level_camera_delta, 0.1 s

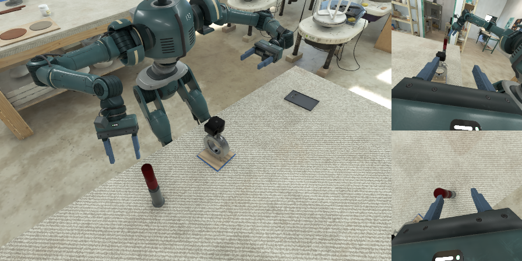R -242 568 438, 9 87 -49, -98 0 -19, 66. L 195 518 854, -78 9 -62, -62 0 78, 80. Base. Camera 836, -4 73 69, 100 5 0

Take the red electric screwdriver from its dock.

R500500500 L500500500500500500500 B500522499
